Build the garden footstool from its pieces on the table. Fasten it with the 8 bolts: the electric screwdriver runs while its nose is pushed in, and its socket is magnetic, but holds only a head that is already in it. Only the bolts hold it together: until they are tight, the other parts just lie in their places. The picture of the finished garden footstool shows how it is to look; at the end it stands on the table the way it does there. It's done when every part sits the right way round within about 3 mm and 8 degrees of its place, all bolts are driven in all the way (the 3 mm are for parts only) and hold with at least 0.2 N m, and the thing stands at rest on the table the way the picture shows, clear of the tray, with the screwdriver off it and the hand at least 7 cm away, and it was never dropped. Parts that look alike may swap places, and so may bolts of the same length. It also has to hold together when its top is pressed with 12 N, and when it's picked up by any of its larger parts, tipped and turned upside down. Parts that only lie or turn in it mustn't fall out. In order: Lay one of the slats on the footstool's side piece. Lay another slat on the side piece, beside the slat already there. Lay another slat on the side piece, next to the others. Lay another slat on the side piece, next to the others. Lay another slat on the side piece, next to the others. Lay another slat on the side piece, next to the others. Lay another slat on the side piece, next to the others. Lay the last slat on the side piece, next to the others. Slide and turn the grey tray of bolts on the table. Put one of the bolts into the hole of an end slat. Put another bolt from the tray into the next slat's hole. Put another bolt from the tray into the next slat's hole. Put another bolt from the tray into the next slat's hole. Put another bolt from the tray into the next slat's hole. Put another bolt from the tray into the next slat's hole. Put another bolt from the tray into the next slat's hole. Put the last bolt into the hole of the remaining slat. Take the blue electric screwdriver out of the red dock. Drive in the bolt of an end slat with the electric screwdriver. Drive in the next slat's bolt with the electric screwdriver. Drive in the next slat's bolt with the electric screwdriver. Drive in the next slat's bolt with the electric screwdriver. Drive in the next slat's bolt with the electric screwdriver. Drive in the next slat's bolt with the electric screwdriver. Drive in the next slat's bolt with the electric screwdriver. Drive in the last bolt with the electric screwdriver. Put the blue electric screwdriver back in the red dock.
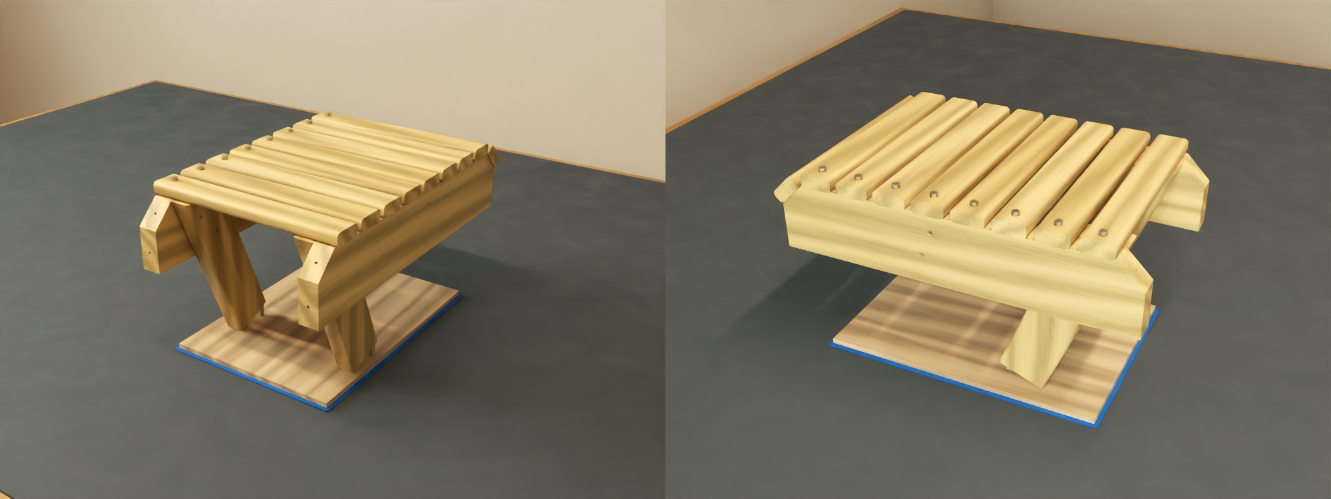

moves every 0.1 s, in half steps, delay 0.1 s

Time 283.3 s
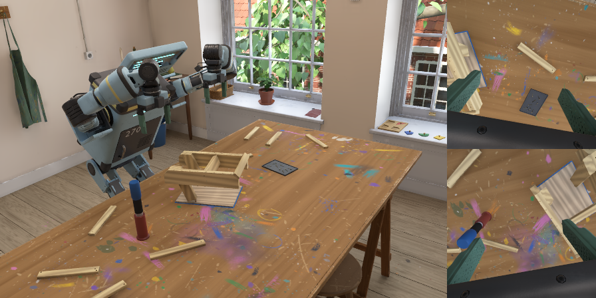C523 R432625598500600500562500579110e363604599 L486629695500600500562500578110e499610763

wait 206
R500498500 L500498500
R500488500 L500488500
R498472502e497472504 L498472502e496472501
R498456502e495454505 L498456502e495454505
R498444502498500498500e497444505 L498446502498500498500e493444505
R500444500e497442505 L500446500e493442503
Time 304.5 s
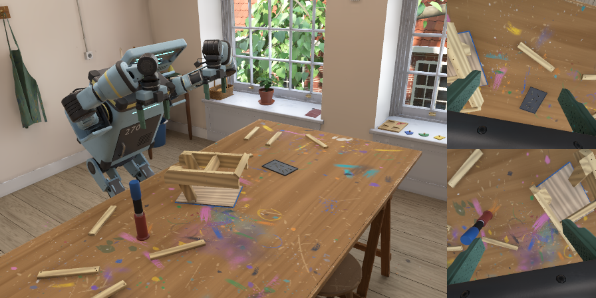C523 R432615598501600500561500579110e363596601 L486620696501600500562500578110e497601763

R500442500e499440506 L500442498e493440503
R500448500e499444504 L500446500e496444501
R502460498e502454500 L500458500e498456502
R502476498e503470496 L502476498e502472500
R503494496502500502500 L505494497502500502500
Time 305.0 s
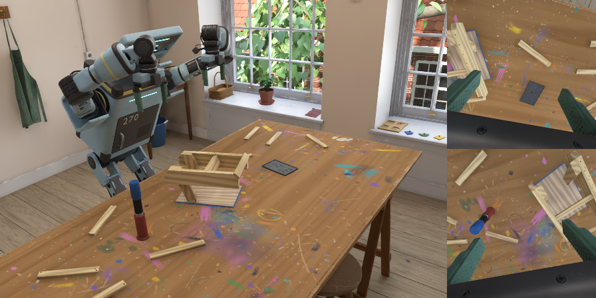C523 R432602598501600500561500579110e363582603 L486607696501600500562500578110e495588764

R503504496 L502504498
hold
R500494502
hold
hold
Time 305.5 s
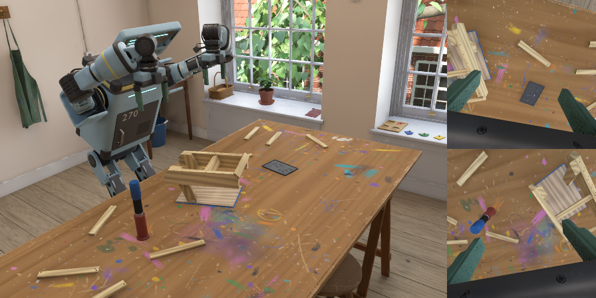C523 R432603598500600500561500579110e364583603 L486607695500600500562500578110e495588763

hold
hold
hold
hold
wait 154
B503497500
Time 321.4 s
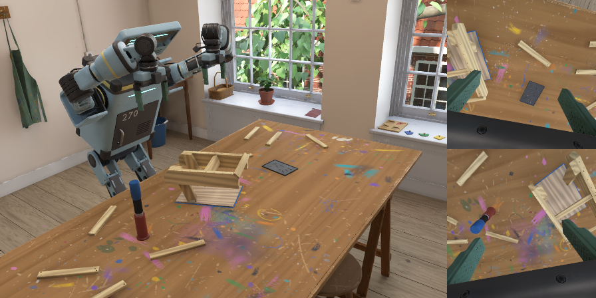C523 R432603598500600500561500579110e364583603 L486607695500600500562500578110e495588763

B509492500
B515487500
B521482500
B527477500
B531473499
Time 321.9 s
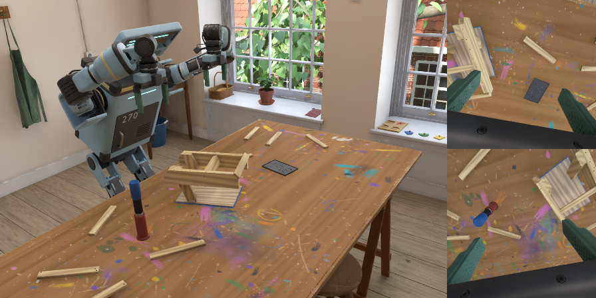C523 R435602584500600500562500579110e366583591 L489607681500600500562500578110e497588751

B535471499
B538468500
B540466500
R500502498 B541465500
L500500500 B541464499
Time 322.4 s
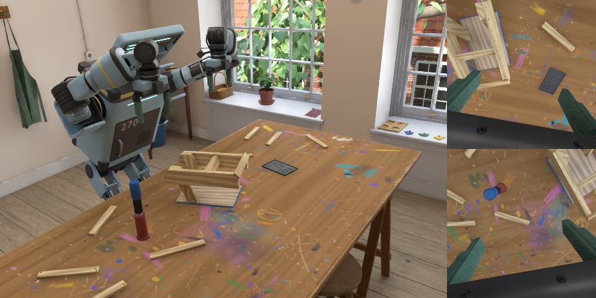C523 R440603559500600500562500579110e371583564 L494607656500600500562500578110e503588724

B540465499
B539466500
B537469500
B533472500
B529475499
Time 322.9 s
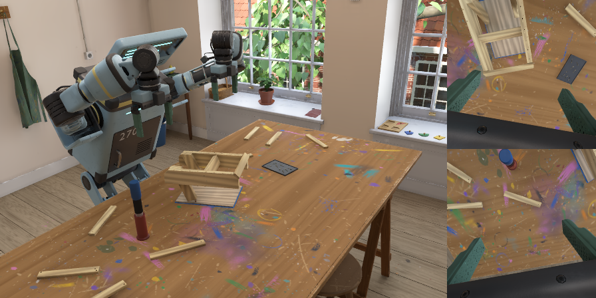C523 R445603529500600500562500579110e376583537 L500607626500600501562500578110e508588696

B524479500
B519484500
B513489500
B507494500
hold
